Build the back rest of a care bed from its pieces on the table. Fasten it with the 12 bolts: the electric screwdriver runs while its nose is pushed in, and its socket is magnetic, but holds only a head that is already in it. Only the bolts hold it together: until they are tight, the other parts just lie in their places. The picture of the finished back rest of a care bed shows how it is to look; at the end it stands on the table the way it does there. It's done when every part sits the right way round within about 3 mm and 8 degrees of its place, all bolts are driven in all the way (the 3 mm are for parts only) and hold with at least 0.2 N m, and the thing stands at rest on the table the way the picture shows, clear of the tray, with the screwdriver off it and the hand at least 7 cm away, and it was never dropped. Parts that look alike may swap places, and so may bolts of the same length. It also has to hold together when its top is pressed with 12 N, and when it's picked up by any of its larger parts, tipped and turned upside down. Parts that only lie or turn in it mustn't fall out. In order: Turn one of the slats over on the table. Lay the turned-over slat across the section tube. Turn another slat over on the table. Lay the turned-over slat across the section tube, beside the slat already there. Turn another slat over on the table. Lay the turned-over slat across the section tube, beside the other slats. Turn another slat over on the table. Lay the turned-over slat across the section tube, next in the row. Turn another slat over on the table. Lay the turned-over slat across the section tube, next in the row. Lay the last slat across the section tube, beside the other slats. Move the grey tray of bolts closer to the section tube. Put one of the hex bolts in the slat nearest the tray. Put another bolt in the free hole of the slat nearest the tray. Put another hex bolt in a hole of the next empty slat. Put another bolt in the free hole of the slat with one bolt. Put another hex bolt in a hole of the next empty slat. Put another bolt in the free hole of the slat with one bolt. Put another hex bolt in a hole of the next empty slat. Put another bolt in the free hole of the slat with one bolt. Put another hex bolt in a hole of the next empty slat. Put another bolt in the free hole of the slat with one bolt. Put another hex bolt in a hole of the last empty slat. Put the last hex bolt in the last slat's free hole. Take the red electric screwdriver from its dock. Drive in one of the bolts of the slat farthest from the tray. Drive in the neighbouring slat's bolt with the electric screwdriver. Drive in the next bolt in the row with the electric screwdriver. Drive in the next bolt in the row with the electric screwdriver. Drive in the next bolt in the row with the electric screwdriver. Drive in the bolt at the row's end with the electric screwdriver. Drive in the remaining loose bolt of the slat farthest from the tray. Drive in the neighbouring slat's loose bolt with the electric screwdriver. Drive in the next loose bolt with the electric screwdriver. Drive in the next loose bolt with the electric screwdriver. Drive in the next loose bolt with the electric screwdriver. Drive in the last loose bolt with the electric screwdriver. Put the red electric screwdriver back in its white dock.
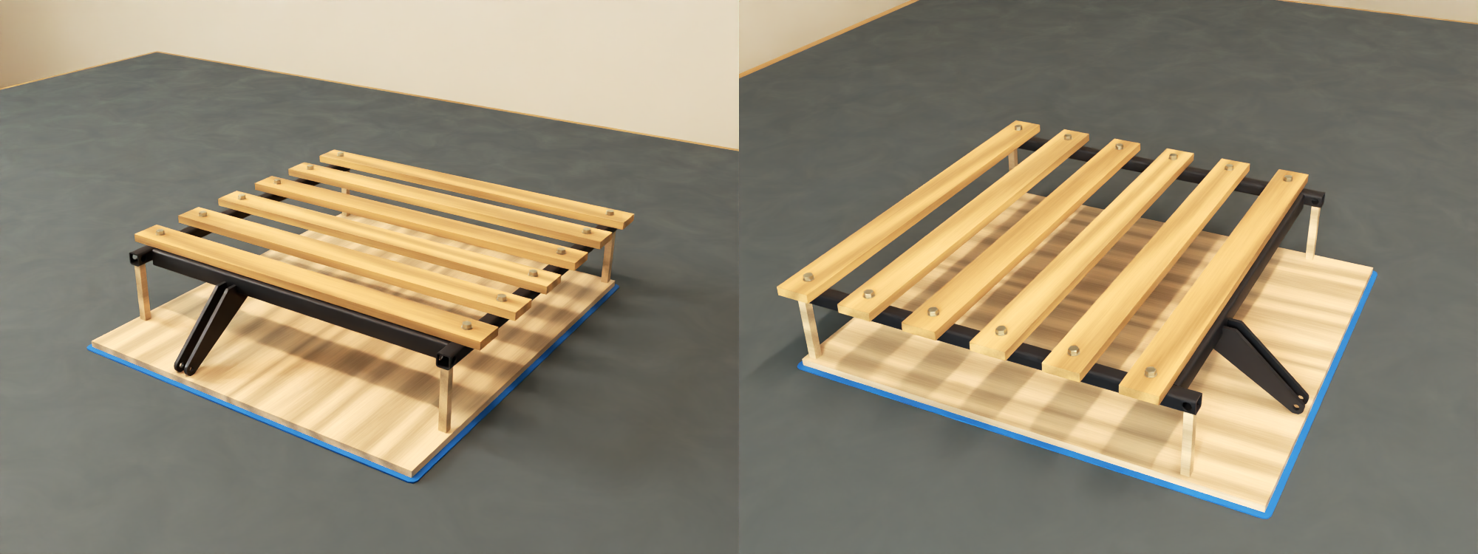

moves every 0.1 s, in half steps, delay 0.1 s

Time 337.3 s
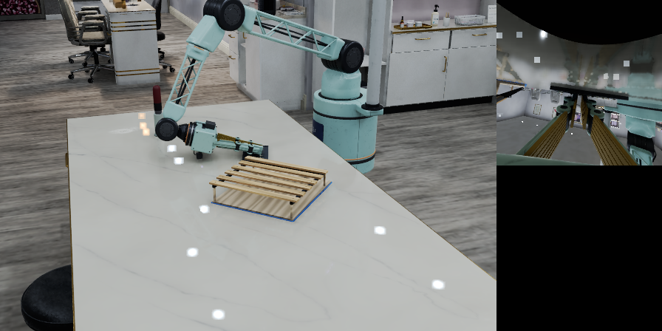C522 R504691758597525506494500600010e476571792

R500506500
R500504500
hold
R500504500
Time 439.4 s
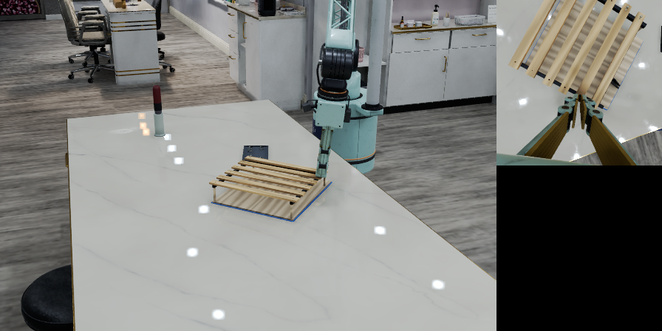C522 R555675667492599506514495599006e578524757

hold
hold
hold
hold
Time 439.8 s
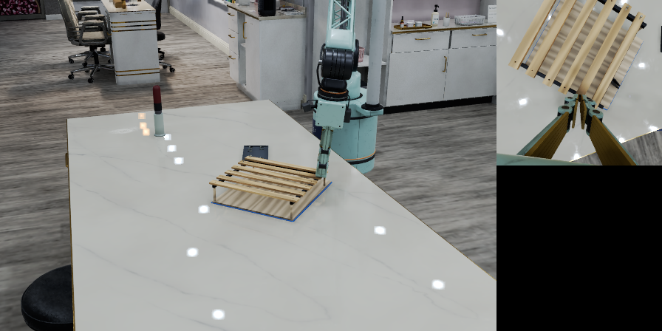C522 R555675667491599506514495599006e578524758

hold
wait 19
R501500502500500500505
hold
hold
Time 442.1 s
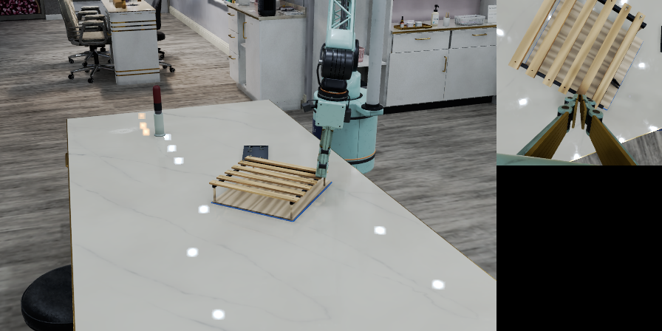C522 R555675667491599506514495599008e579524758

hold
R500498500
R499494503
R498486505499500498500
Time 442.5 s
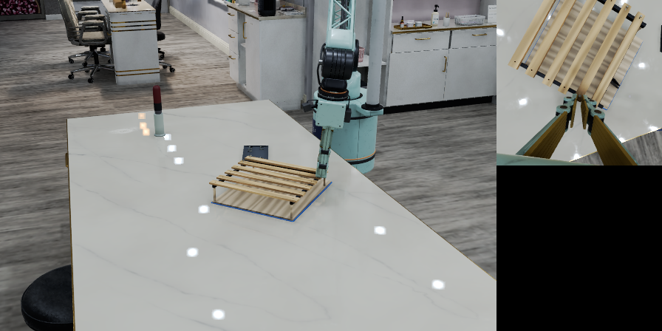C522 R555675667491599506514495599011e579523758

R492474518498500492500
R482464537498500483503
R469462560497502474500
R460470577495502466500
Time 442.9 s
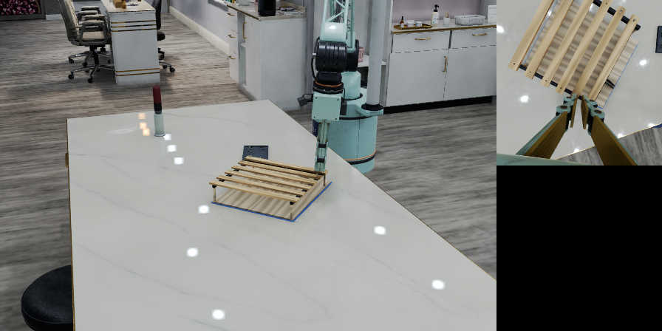C522 R553670672497600505513496599013e575518763

R451478589496500463500
R449484594496500463500
R452492595497502461500
R454496596497502461500
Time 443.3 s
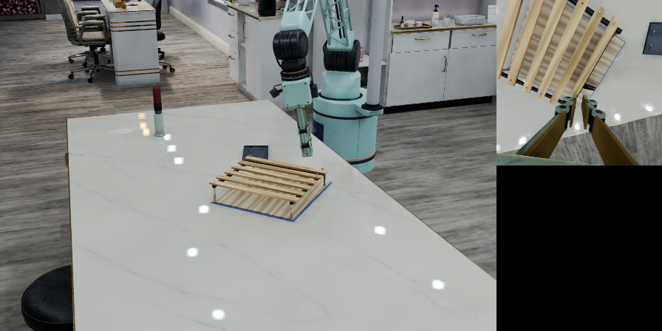C522 R544665690520598500513497599014e560509777

R454506596498500462500
R457510596498498462500
R455514593498500462500
R453516594498500462500
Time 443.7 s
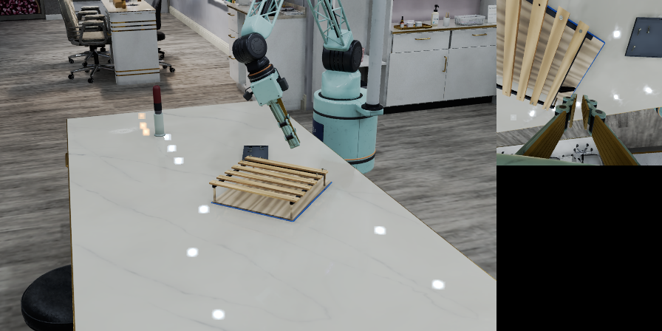C522 R534665711545589496513499599014e541508787

R456518595498498462500
R457520592498498462500
R458522589499498464500
R457526588499498464500
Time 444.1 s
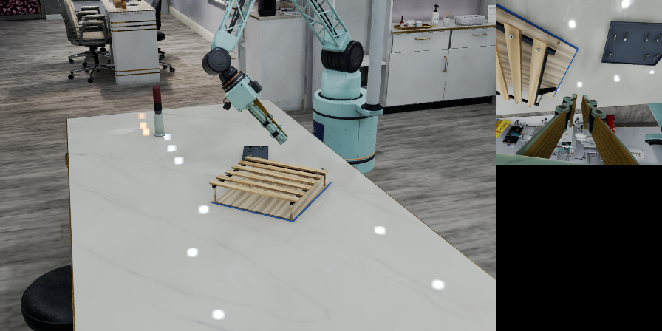C522 R524669731567574492513500599014e519516794

R458528587498498462500
R457532588498496462500
R458538589498496462500
R460542586498498462500
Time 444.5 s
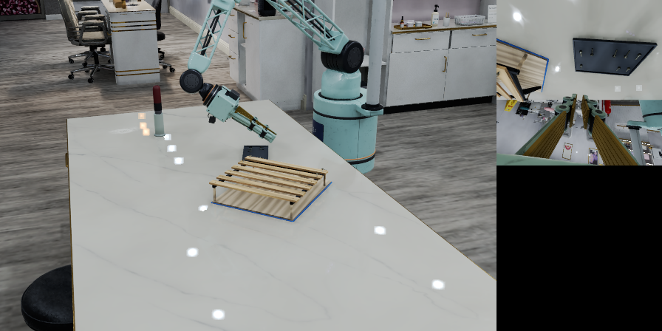C522 R515675751584554490512500599014e496532800

R464546579498498467500
R466548567498496471500
R477542545497496479500
R488530525499498487500
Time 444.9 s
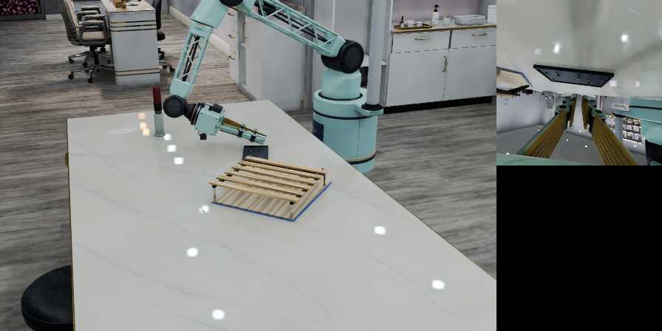C522 R507684767594532489512500599014e476553806

R500514512
hold
hold
R500502500500498500500
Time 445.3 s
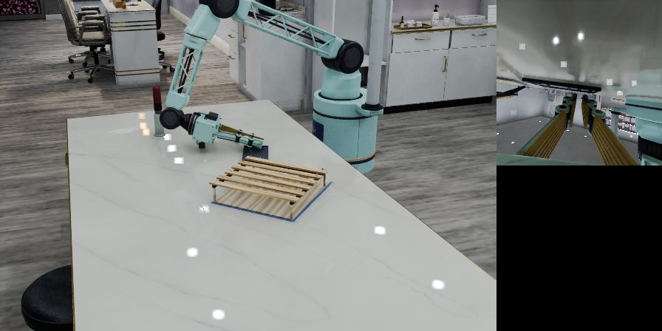C522 R505689771596526489511500599014e471561807

hold
R500500500
hold
hold
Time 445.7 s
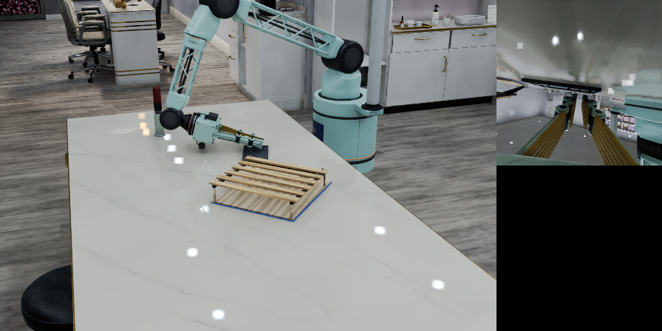C522 R505689771596526490510500599014e471562806

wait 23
R499502498500500500496
R496506497500498500500
R496508497500496500500
R497510499
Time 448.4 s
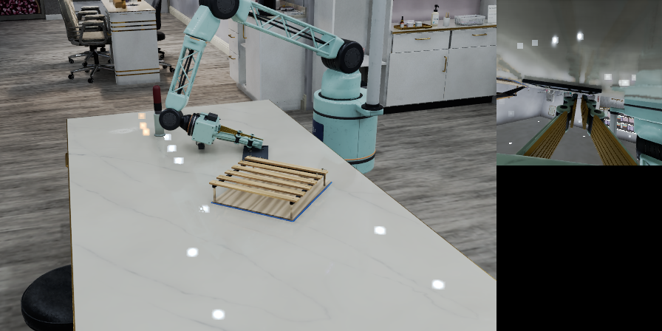C522 R505690771596526491509500600010e471562806

R501510502
R503508501
R502504499
R500504500
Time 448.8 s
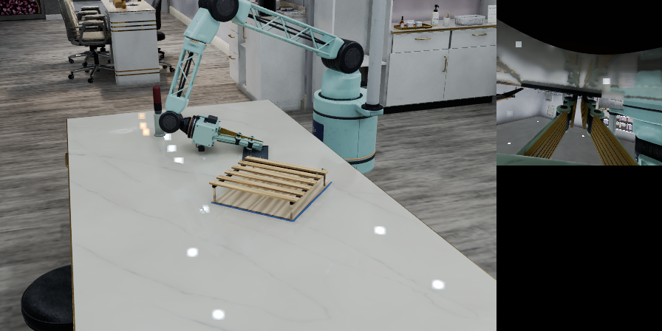C522 R505691771596526492509500600010e470564805

R500504500
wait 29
R500504500501500502495
R500504500501500502495
R500504500500500500495
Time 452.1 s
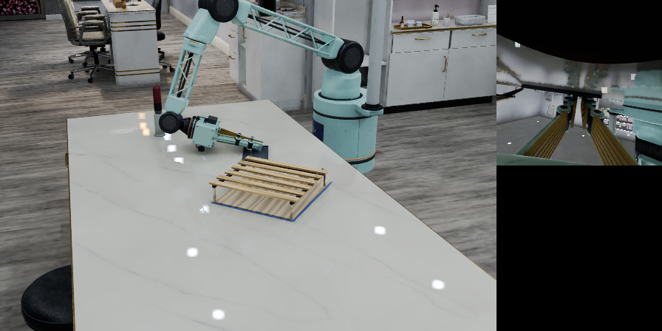C522 R505692770596525492509500600010e470565805

hold
hold
hold
R500502500
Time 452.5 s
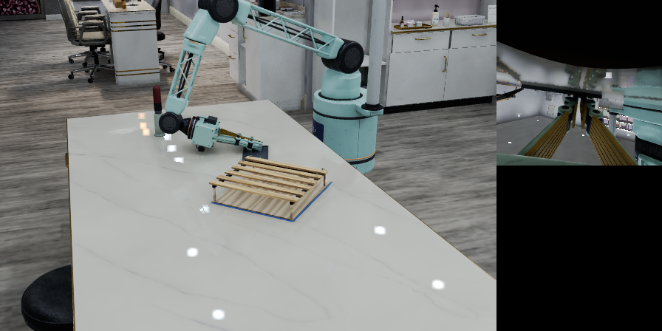C522 R505692770596525492509500600006e470565805

R500496500
R499486498500498504500
R500462496501496511500
R500440491502494517500
R497422486501490522500
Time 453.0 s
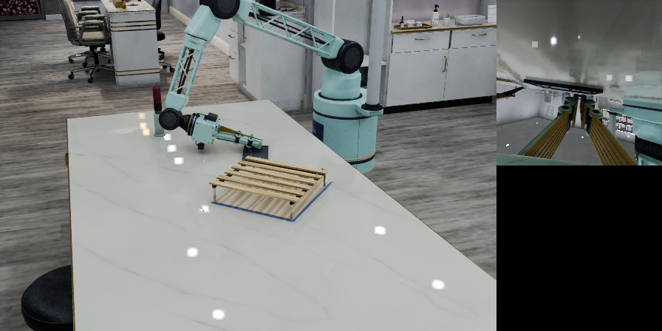C522 R505688770596528493508500600006e473560805

R494410481499486528500
R494406476499486532500
R495410473499486532500
R492414465498484530500
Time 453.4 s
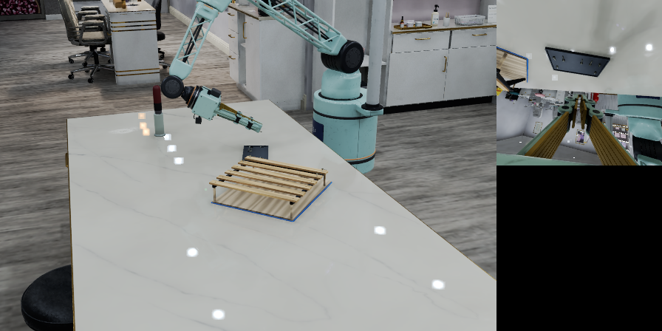C522 R504669766588547500499501600006e489535806

R491416455498486530500
R490426444497486529500
R487436434496486530500
R484452425493486529500
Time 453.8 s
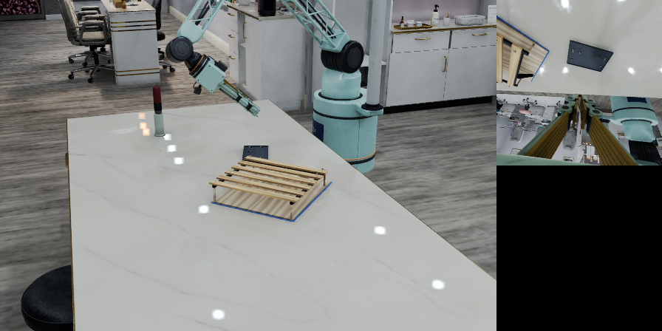C522 R502650756573567508488501599006e509516806

R483462418493486529500
R480480413493488529500
R480492413491488530500
R474508411490488531500
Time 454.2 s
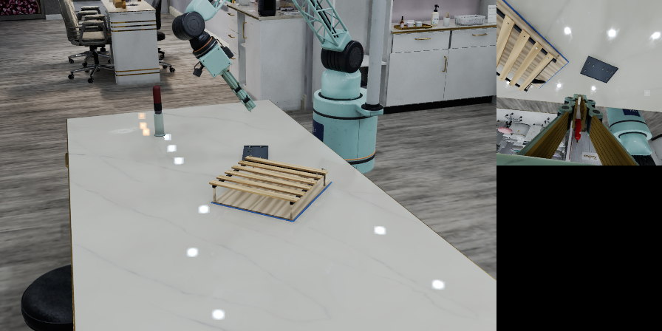C522 R497641739555582513477500597006e521510800

R473520410488488532500
R477530408488488532500
R481536408485488531500
R481546408483488532500
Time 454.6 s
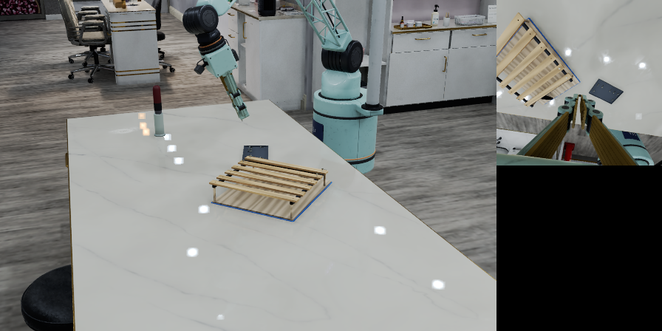C522 R492644719534593512467500594006e529512791

R482550414483488532500
R484552420482488533500
R483556427482488533500
R486558437482490530500
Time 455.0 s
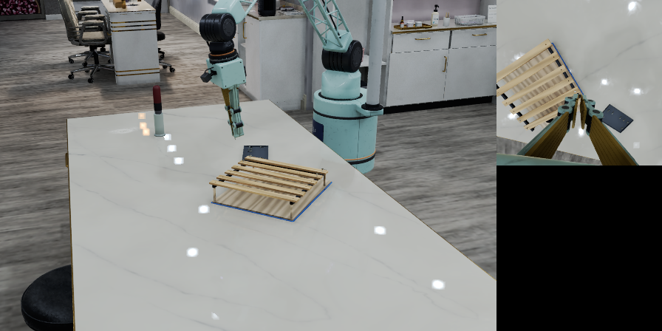C522 R488654699513599505458501591006e535515783

R488560445482490526500
R490548465486494519500
R493532483491498512500
R497516495494498506500
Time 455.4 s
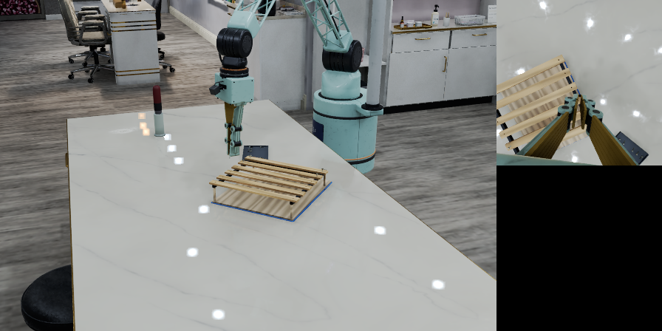C522 R485666687496600496451502587006e539518777

R498508501
hold
hold
hold
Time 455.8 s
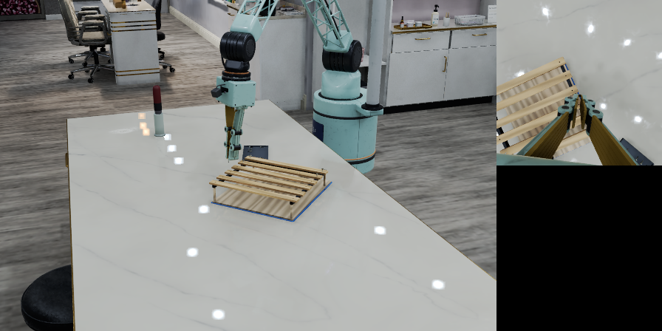C522 R484668687493600493450503587006e540517777

hold
hold
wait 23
R506502503
R513506507
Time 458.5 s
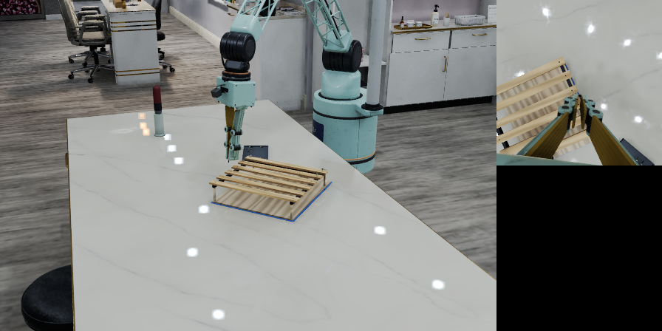C522 R485668687493600493450503587006e540517778

R516508509
R518510513
R519512514
R519512514
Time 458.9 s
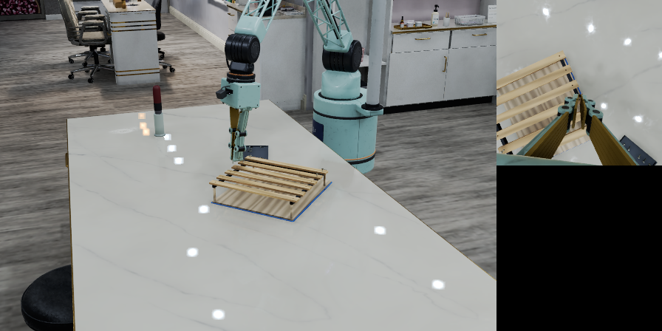C522 R489670689493599493450503587006e541516778

R514510508
R509508504
hold
R501504502
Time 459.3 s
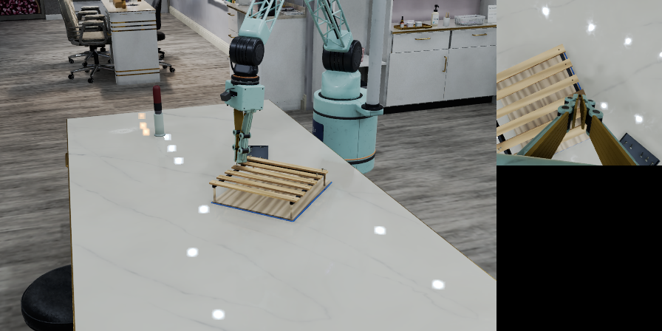C522 R491672691493599493450503587006e543515779

R500502500
hold
hold
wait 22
R502504499
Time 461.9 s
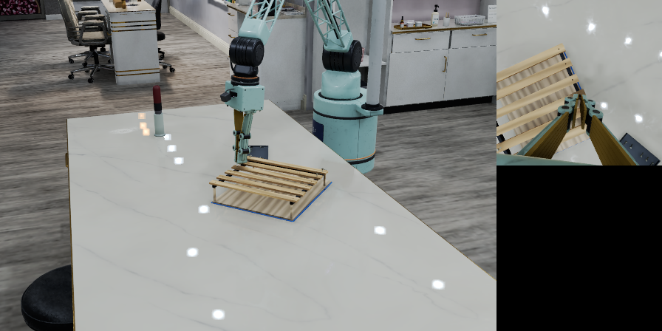C522 R491672691493600493450503587006e542515778

R502506499
R502508499
hold
hold
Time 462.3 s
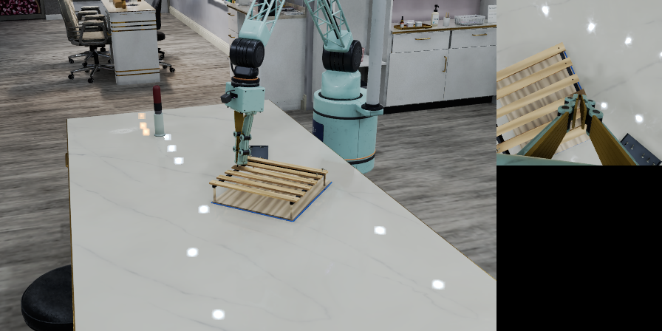C522 R492674691493600493450503587006e542516778

hold
hold
hold
hold
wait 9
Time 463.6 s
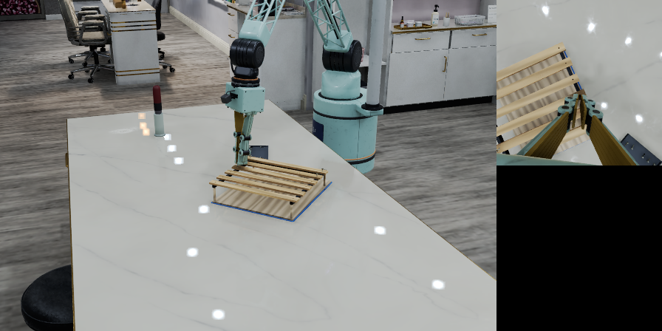C522 R492674691493600493450503587006e542516778

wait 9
R500502500
R499504498
R499504498
R499504498
R500504500
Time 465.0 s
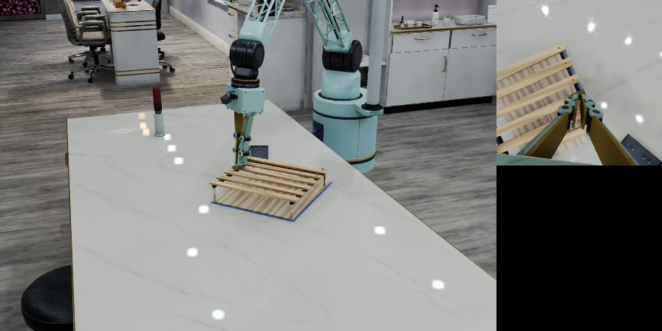C522 R491674691493600493450503587006e542516777

R500504500
R500502500
R500502500
hold
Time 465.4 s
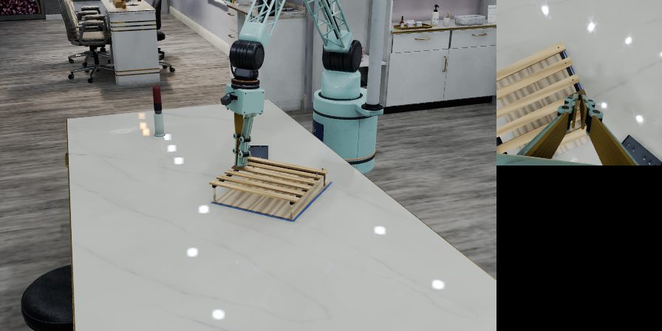C522 R491675691493600493450503587006e542517777

R500502500
hold
hold
hold
hold
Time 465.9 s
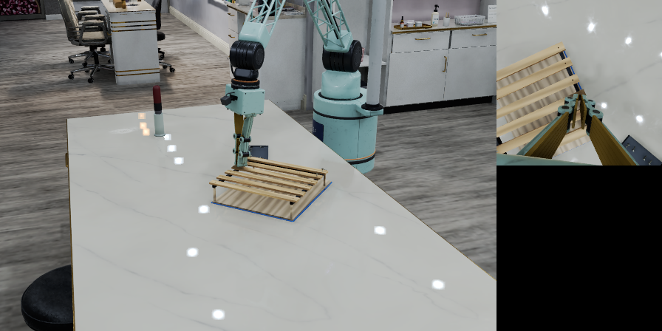C522 R491675691493600493450503587006e542517777

hold
hold
hold
hold
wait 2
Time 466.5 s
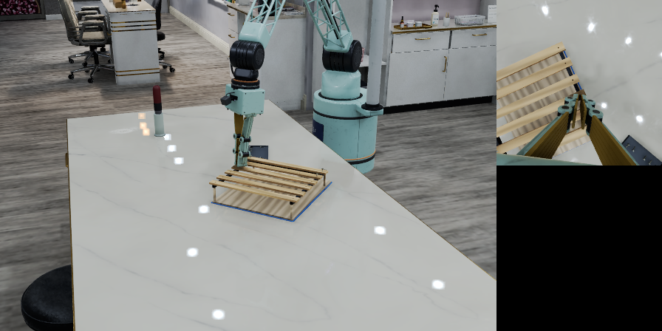C522 R491675691493600493450503587006e542517777

hold
hold
hold
hold
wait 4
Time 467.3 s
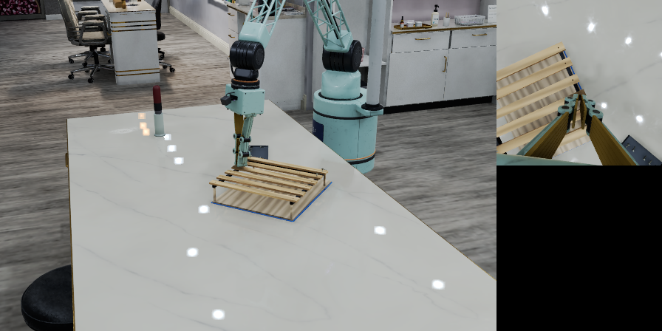C522 R491675691493600493450503587006e542517777

hold
hold
hold
hold
R500500500
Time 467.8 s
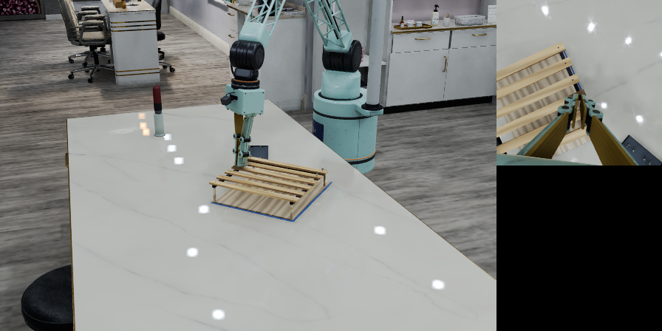C522 R491675691493600493450503587006e542517777

R500500500500500500505
hold
hold
hold
hold
